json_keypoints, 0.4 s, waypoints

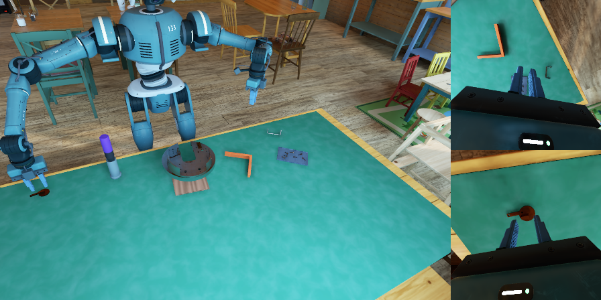R 407 -590 48, 0 0 -100, -12 99 0, 33. L 429 326 252, 0 0 -100, -64 77 0, 13. Base. Camera 1316 -269 876, -66 35 -66, 43 90 6
{"right": {"points": [407.3, -589.7, 168.3, 410.1, -616.6, 48.4, 403.8, -563.8, 48.2]}, "left": {"points": [428.8, 326.6, 371.7, 418.2, 339.0, 251.6, 439.6, 313.5, 251.7]}, "base": [0.0, 0.0, 0.000]}

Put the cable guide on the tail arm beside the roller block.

{"right": {"points": [409.1, -589.6, 136.0, 411.8, -614.7, 16.1, 405.9, -565.9, 15.9]}, "left": {"points": [428.7, 326.6, 371.7, 418.2, 339.1, 251.7, 439.6, 313.5, 251.8]}, "base": [0.0, 0.1, 0.000]}
